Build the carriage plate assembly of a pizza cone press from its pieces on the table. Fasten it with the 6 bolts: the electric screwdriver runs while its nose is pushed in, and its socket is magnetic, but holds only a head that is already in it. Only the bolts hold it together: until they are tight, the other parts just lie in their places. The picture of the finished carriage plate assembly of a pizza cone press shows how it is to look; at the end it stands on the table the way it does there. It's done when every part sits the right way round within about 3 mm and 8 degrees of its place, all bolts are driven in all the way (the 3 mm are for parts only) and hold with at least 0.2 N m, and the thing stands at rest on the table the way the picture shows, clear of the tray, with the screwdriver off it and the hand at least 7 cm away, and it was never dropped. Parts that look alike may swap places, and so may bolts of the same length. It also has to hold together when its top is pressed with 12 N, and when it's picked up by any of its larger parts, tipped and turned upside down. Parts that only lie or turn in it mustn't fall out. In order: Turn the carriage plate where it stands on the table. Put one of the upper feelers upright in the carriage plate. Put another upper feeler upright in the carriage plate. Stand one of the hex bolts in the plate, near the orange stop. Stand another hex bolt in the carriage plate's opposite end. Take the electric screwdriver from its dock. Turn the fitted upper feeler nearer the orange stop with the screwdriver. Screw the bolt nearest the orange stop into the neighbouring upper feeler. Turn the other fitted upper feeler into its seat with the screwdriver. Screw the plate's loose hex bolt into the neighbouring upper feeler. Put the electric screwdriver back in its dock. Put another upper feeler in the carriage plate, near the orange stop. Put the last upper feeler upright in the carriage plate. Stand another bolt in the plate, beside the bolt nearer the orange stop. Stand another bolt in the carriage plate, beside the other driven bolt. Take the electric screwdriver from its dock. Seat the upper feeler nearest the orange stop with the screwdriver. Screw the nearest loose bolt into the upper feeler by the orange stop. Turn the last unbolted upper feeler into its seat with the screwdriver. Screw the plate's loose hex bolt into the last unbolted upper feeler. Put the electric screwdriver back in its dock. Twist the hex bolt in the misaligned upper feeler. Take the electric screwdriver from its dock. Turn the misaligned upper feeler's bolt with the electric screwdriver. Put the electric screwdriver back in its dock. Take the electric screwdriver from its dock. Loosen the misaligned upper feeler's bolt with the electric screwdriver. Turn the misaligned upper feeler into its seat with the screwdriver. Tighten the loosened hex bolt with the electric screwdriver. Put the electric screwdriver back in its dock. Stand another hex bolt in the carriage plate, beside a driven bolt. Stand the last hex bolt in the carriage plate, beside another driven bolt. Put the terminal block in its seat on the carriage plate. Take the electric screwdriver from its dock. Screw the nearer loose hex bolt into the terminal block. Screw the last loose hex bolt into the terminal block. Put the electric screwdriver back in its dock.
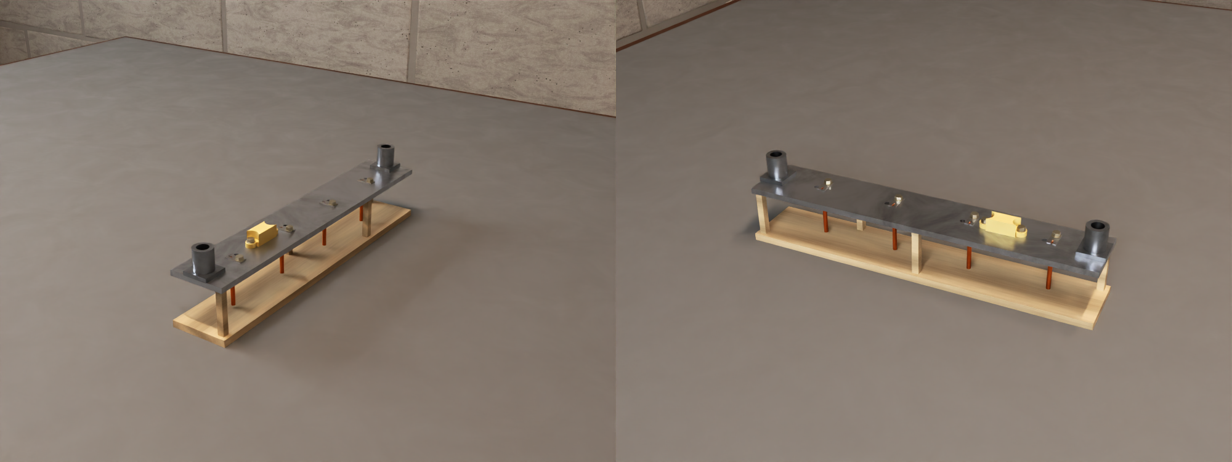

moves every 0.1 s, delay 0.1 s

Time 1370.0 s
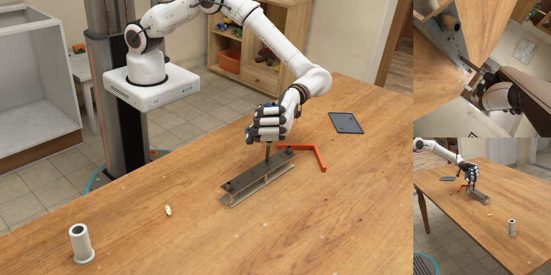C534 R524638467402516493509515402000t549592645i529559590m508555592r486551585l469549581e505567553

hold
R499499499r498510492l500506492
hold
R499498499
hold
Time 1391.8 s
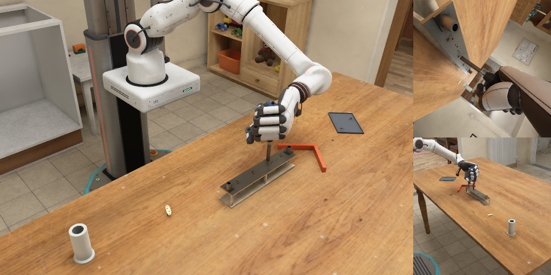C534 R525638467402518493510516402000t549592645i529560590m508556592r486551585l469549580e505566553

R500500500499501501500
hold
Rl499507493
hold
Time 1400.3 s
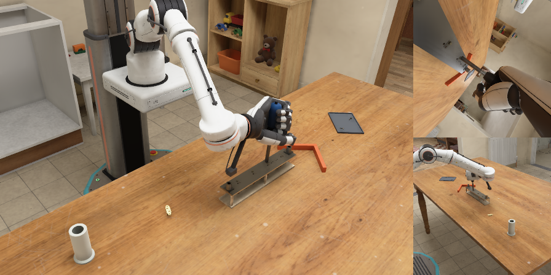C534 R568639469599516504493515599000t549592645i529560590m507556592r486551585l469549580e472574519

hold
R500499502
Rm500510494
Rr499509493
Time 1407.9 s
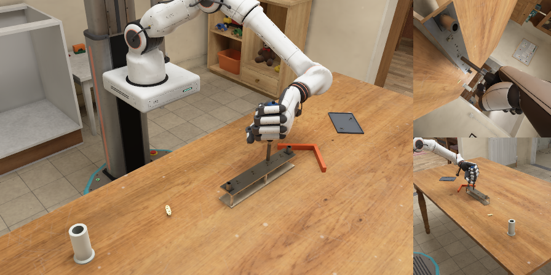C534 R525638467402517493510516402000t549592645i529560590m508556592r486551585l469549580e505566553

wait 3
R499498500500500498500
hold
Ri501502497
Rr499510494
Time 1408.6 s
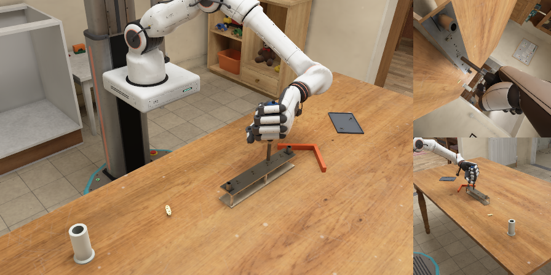C534 R525637467402517493510516402000t549592645i529560590m508556592r486551585l469549580e505566553

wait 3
Ri499502497
hold
hold
R499500501
R498501501
R498501501499501500500i500502496
R498501500
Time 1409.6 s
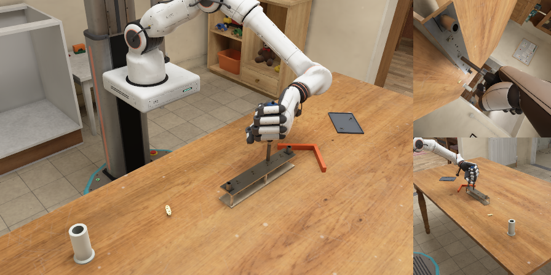C534 R525638467402517493509516402000t549592645i529560590m508556592r486551585l469549580e505566553

R498501500
hold
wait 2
Rl499507493
R499499500500500500500
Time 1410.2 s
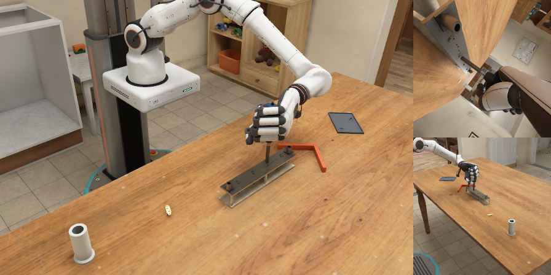C534 R524639467402517494509515402000t549592645i529560590m508556592r486551585l469549580e505567553

hold
hold
R499499500
R499500500
hold
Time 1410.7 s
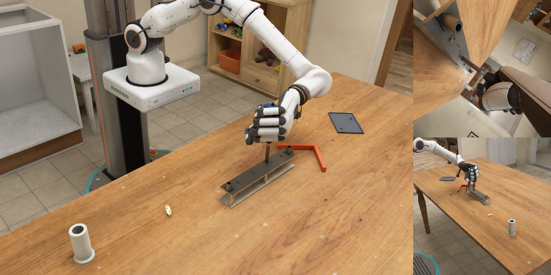C534 R524639467401516494508515402000t549592645i529560590m508556592r486551585l469549580e506567553

R499500500
R499500500
R499500500i500501496
R499500500
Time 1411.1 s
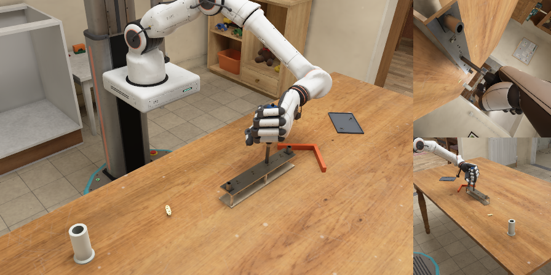C534 R524639467401516494508515402000t549592645i529560590m508556592r486551585l469549580e506568553

Rl500507492
hold
R499499501
hold
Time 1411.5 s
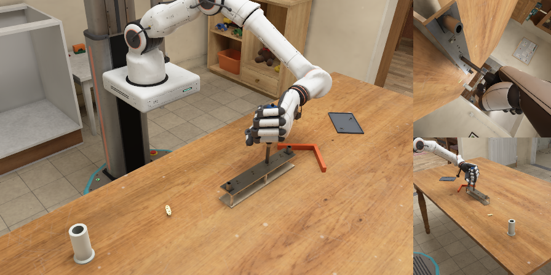C534 R524639467402516494509515402000t549592645i529559590m508556592r486551585l469549580e506568553

R498499501
Ri500502497
hold
hold
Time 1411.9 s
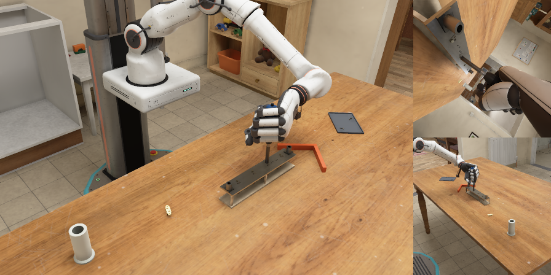C534 R524639467402516494509515402000t549592645i529559590m508556592r486551585l469549580e506567553

R498499499
Rm499510495
hold
R500499500
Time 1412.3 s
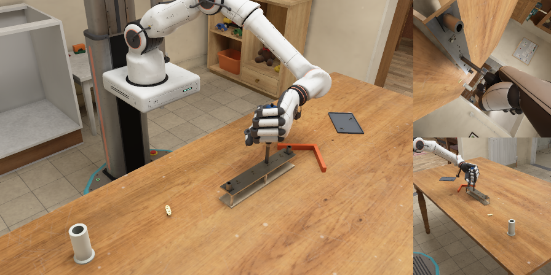C534 R524639466402516494509515402000t549592645i529560590m508556592r486551585l469549580e506567553

hold
Rm500510494
R499500501
R499499501
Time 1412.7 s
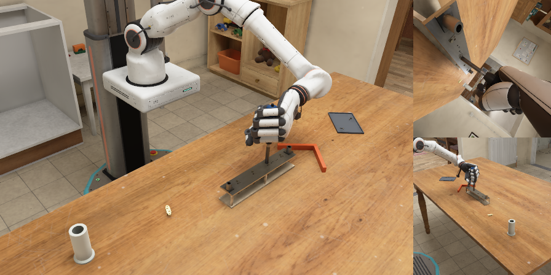C534 R524639466402516494508515402000t549592645i529560590m507556592r486551585l469549580e506568553

hold
hold
Rr498510494
hold
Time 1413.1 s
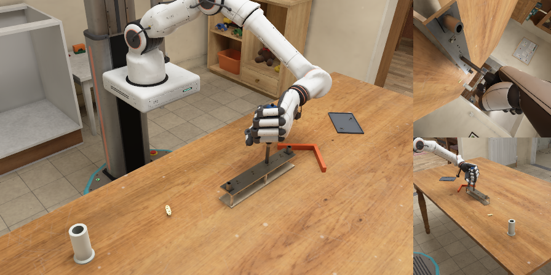C534 R524639467402516494508515402000t549592645i529560590m508556592r486551585l469549580e506567553

hold
R499499499501498500500
R499499496501492500500i500501496
R499499492500485499500
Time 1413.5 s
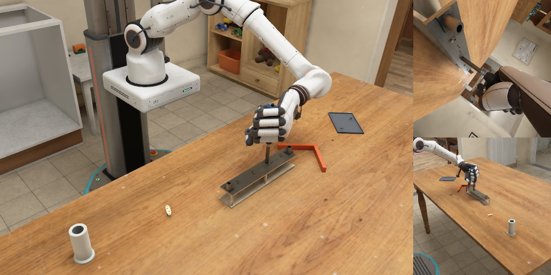C534 R524639466402516493509516402000t549592645i529560590m508556592r486551585l469549580e505567553

R499500490500482499500l499507493
R500499490500481499500
R501499490500481499500
R502499490500481499500
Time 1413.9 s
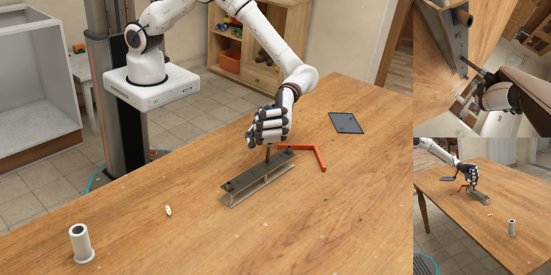C534 R525639461406516470533516407000t549592645i529559590m508556592r486551585l469549580e500558557

R503500490500481499500r499510494
R503499491500481499500
R503499491500481499500l500506492
R504499492500481499500
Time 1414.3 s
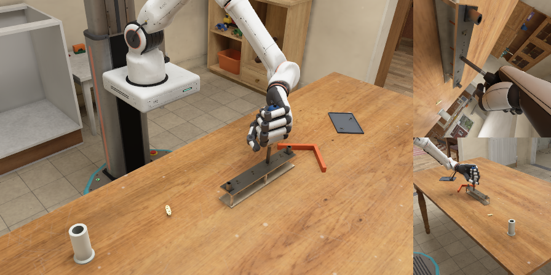C534 R528639456418516445557516419000t549592645i529559590m508556592r486551585l469549580e494550559

R505499492501481499500i500502497
R506499492501481499500r499510495
R506499492500481499500l500507492
R506499493500481499500
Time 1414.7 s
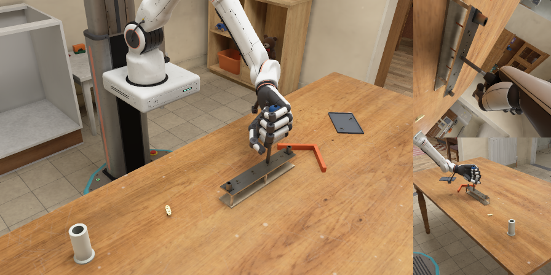C534 R532639451436516425577516438000t549592645i529559590m508556592r486551585l469549580e487544561

R507500494501481499500
R508500495501481499500
R508499495500481499500
R508499496500481499500i499501497m500509494
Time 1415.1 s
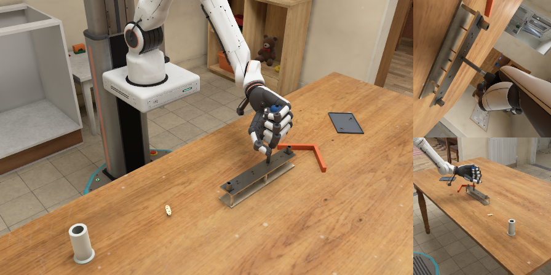C534 R538639448459516410591516461000t549592645i529560590m508556592r486551585l469549580e480540560

R508500496501481500500
R508500497501481500500
R508500498500481499500
R509500498500481499500
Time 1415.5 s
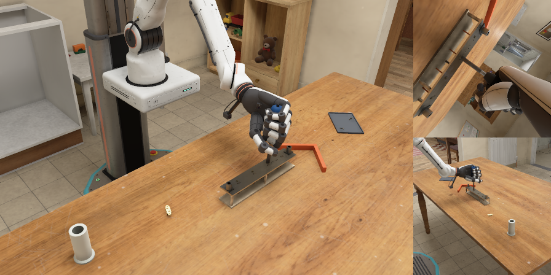C534 R543639446484516403598517487000t549592645i529560590m508556592r486551585l469549580e474538558

R510500499501481500500
R510499500500481500500
R509499501500481500500i500501497
R509500501500480499500
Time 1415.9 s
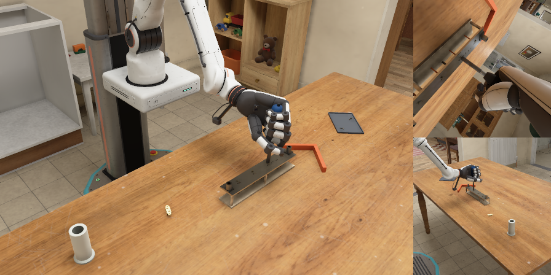C534 R549639446508516402598516510000t549592645i529559590m508556592r486551585l469549580e469538555

R509499502500481499500
R509500503501481500500
R510499504500481500500
R509499504500481500500
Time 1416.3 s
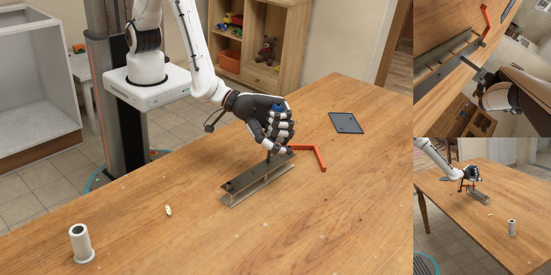C534 R555639448538516409590516540000t549592645i529559590m508556592r486551585l469549580e466540549

R508500505501481500500i500501497
R508500505501481500500m499510494
R508499507500481500500
R507499507500481500500
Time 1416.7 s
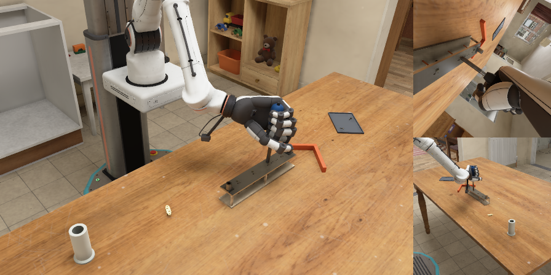C534 R560639451561516423576516563000t549592645i529559590m508556591r486551585l469549580e465544542

R507500508500481499500
R507500508500482500500
R506500509500482500500
R506499509500481500500
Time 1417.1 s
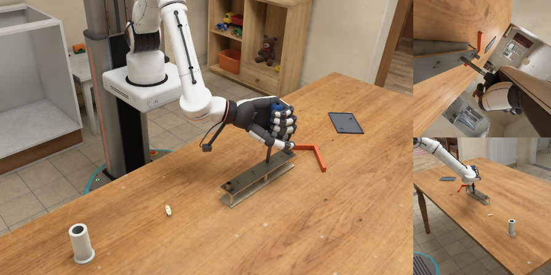C534 R564639455578516439558516580000t549592645i529559590m507556591r486551585l469549580e465550535

R505500509500481500500
R504499509500482499500
R503499510501481499500
R503499510500481500500
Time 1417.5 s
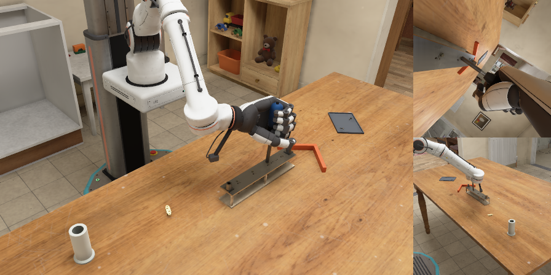C534 R567639461593516466531516594000t549592645i529559590m507556591r486551584l469549580e467558528

R503500511500482500500
R503499511500482499500i501501497
R502499511500481499500
R501499510500483500500
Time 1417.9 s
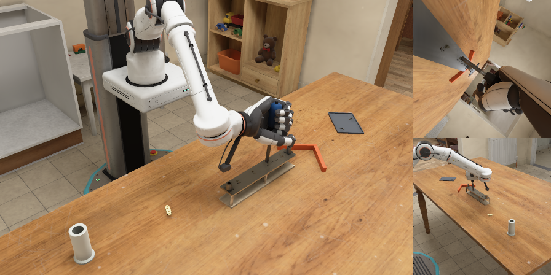C534 R568639467598516493504516599000t549592645i529559590m507556591r486551584l469549580e470570521

R500500507500490500500
R500499503500496499500i499501497
Rm500510495
hold
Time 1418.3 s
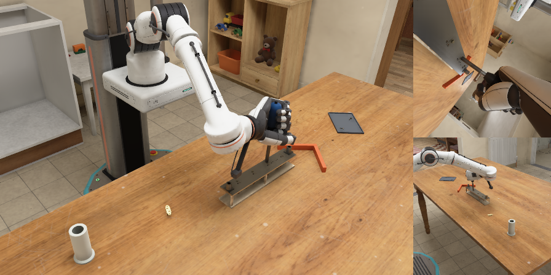C534 R568639470598517509488516598000t549592645i530559590m507556591r486551584l469549580e473578518

hold
hold
hold
hold
R499498501
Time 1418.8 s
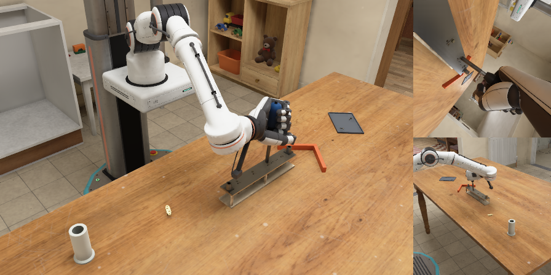C534 R568639470598516509488516598000t549592645i529559590m508556592r486551584l469549580e473578518

R499497501l499506492
R499495501r498510496
R499494499500503501500m500510494
R499495496500508501500
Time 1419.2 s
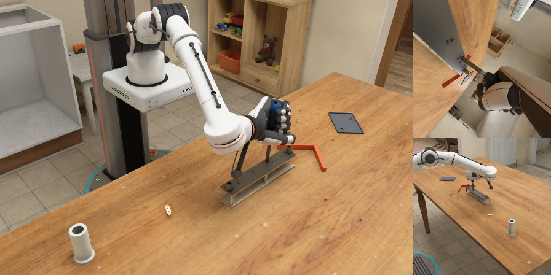C534 R568639470598516509488516598000t549592645i529559590m508556592r486551584l468549580e473578518

R498496495500511501500l500507492
R498497494500513502500
R498497493500514502500
R498498493500514502500
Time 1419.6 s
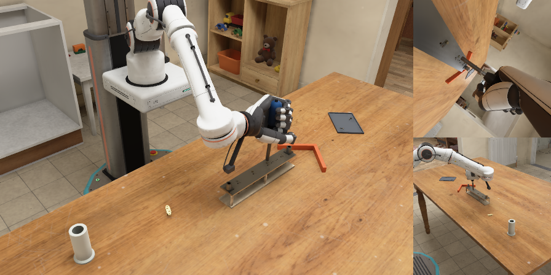C534 R568638468599516497501516599000t549592645i529559590m508556591r486551585l469549580e470570521

R497498493500514502500
R497498493500514502500
R496498493500514502500
R495498494500514501500
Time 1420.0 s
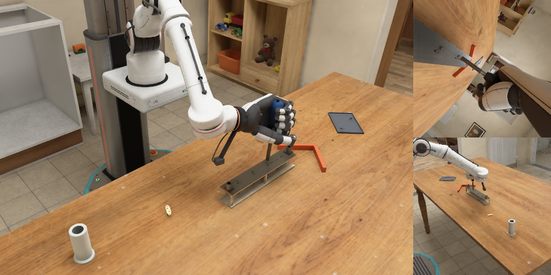C534 R568638462595517473524516596000t549592645i529559590m508556591r486551585l469549580e468561526

R495498494500514501500
R495498495501514501500
R495498495501514501500
R495498495500513501500m499510495
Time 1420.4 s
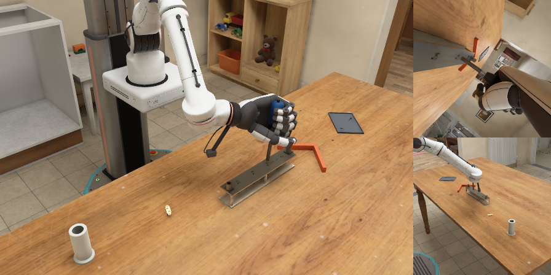C534 R566638458588517456542516590000t549592645i529559590m508556591r486551585l469549580e465553532

R494498496500513501500
R494498496501514501500
R494497496501514501500
R493498496500514501500
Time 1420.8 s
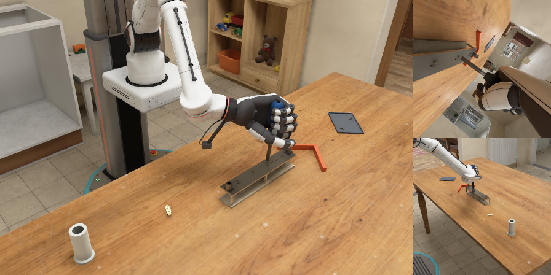C534 R563638455577517439559516579000t549592645i529559590m508556592r486551585l469549580e464547537

R493498496500514501500r499510496
R493498496501514501500
R493497497501514501500
R493498498501514500500m500510494
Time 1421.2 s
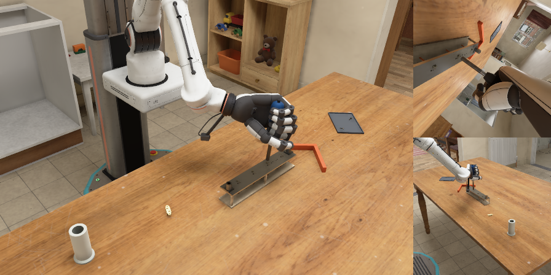C534 R560638451563517424574516565000t549592645i529559590m508556592r486551585l469549580e464543543

R492498498500514500500
R492498499500514501500
R492498499501514501500
R493498499501514500500
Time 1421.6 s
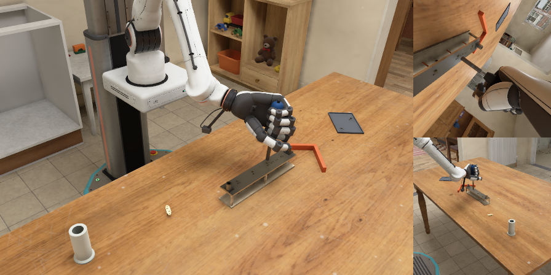C534 R556638449543518411588516545000t549592645i529559590m508556592r486551585l469549580e465539549

R492499499500514500500
R492498500500513500500l500507492
R492498500500514500500
R492498500500514500500
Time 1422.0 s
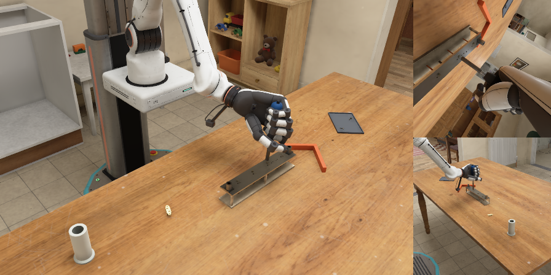C534 R551638447524518405595516527000t549592645i529559590m508556591r486551584l469549580e466537553

R492498500501514500500
R492497500501514500500
R493498501500514500500
R493499503500514500500
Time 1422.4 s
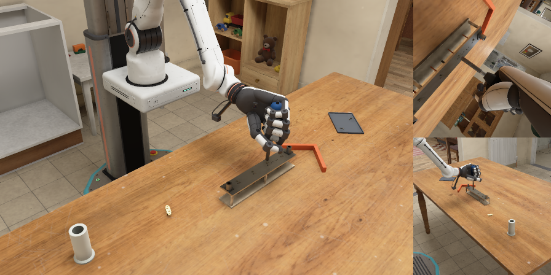C534 R547638446504518402598516507000t549592645i529560590m508556591r486551584l469549580e469536557

R492499503500514500500
R492497503500515499500
R492497503500515499500
R493497503500514500500
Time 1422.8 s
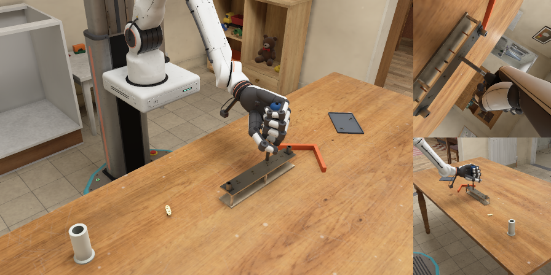C534 R542638447483518403598516486000t549592645i529560590m508556591r486551584l469549580e473536560

R493498504500514500500
R493497504500514500500
R493498504500514500500
R494498503500515500500m499510495
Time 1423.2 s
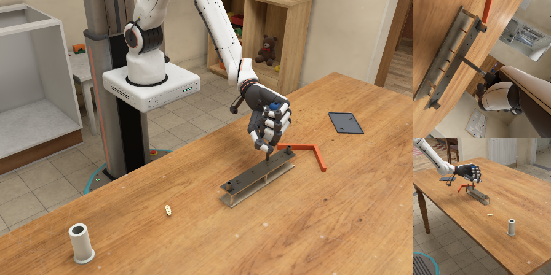C534 R538638448464518409593516466000t549592645i529560590m508556591r486551584l469549580e477538561

R494498504500515500500
R495497505500514500500i499501496
R495497505500514499500
R495497505500515499500
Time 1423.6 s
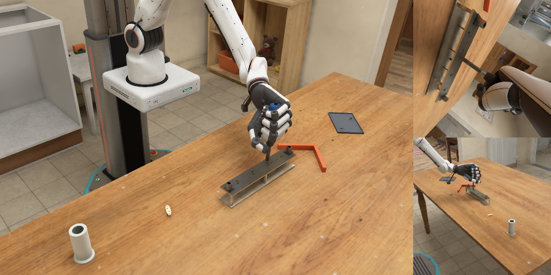C534 R534638450445518418584517448000t549592645i529560590m507556592r486551584l469549580e482540562

R495497506499515500500i500501496
R495497506499514500500
R495498506500514500500
R495498506500514500500
